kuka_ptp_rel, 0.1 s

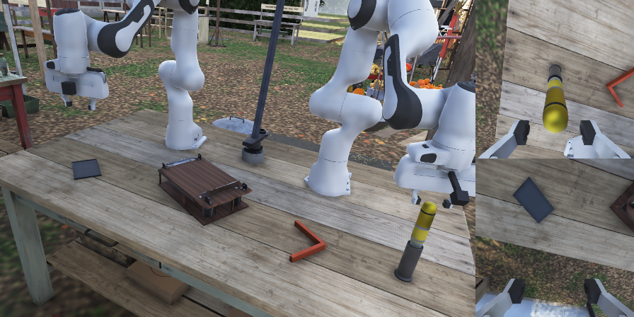R joints -17 -6 12 130 1 56 -21, 560 -401 305, 0 0 -100, -26 97 0, 70. L joints 2 -8 -41 140 -7 46 -15, 427 660 245, 1 1 -100, 33 -95 -1, 60. Camera 1263 511 648, -82 -38 -43, -45 89 8

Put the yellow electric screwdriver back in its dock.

L: PTP_REL {A1 1.21, A2 -2.25, A3 -0.79, A4 -1.38, A5 -1.60, A6 3.14, A7 1.21}
